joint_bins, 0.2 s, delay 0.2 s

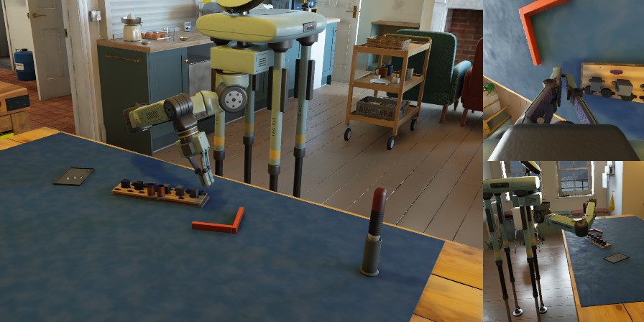R joints 45 78 -73 120 -82 91 -120, 621 175 94, -6 38 -92, 23 -90 -38, 6. Torso joints 601. Base. Camera 1718 994 707, -79 -49 -37, -54 84 2

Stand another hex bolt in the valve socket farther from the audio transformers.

137 135 125 145 120 136 93 8 128 128 128 128
